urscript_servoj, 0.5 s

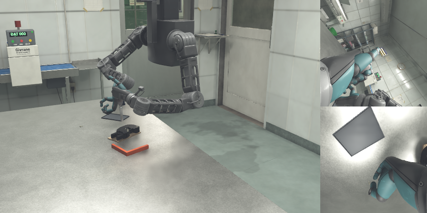R joints 54 10 -91 99 17 -99 -59, 468 6 97, 86 -44 -27, -15 28 -95, 1, tips 18 35 107, 18 59 108, 6 43 74, -10 40 66. L joints -2 18 12 100 125 -79 19, 429 211 293, -38 -86 35, -92 38 -5, 0, tips 67 -94 80, 21 -34 70, 5 -30 60, -11 -29 56. Torso joints 360. Base. Camera 1125 1814 700, -48 -82 -30, -86 51 -1
servoj([0.9366, 0.1758, -1.5944, 1.7329, 0.2916, -1.7311, -1.0264]) # right
rq_move(252) # right
set_thumb([0.018, 0.035, 0.107]) # right
set_index([0.018, 0.059, 0.108]) # right
set_middle([0.006, 0.043, 0.074]) # right
set_ring([-0.010, 0.040, 0.066]) # right
servoj([-0.0388, 0.3205, 0.2019, 1.7503, 2.1871, -1.3813, 0.3308]) # left
rq_move(255) # left
set_thumb([0.067, -0.094, 0.080]) # left
set_index([0.021, -0.034, 0.070]) # left
set_middle([0.005, -0.030, 0.060]) # left
set_ring([-0.011, -0.029, 0.056]) # left
set_torso([0.360])
set_base([0.000, 0.000, 0.0000])

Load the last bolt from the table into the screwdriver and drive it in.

servoj([0.8630, 0.1504, -1.4992, 1.6856, 0.2060, -1.7427, -0.7573]) # right
rq_move(251) # right
set_middle([0.006, 0.044, 0.074]) # right
servoj([0.0269, 0.2977, 0.1865, 1.6857, 2.1598, -1.3040, 0.3554]) # left
set_thumb([0.065, -0.095, 0.080]) # left
set_index([0.021, -0.035, 0.065]) # left
set_middle([0.005, -0.034, 0.057]) # left
set_ring([-0.012, -0.031, 0.053]) # left
